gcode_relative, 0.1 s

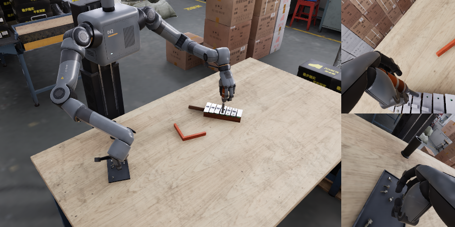R 454 -357 21, -3 1 -100, -76 65 3, 3, tips 17 33 107, 25 60 109, 6 44 75, -13 40 67. L 603 270 153, 0 0 -100, -87 50 1, 41, tips 17 -18 124, 26 -76 124, 6 -76 125, -13 -40 67. Base. Camera 1246 -891 991, -53 60 -59, 75 66 -1

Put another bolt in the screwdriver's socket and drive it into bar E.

T1 G91 G1 X0.0 Y0.0 Z0.0 A0.0 B0.0 C0.0 S2.7
T2 G91 G1 X0.1 Y0.0 Z-0.9 A0.0 B0.0 C0.0 S33.6
T2 M100 (thumb) 0.0 -2.5 0.1
T2 M100 (index) 0.0 2.0 0.0
T2 M100 (middle) 0.0 2.5 0.0
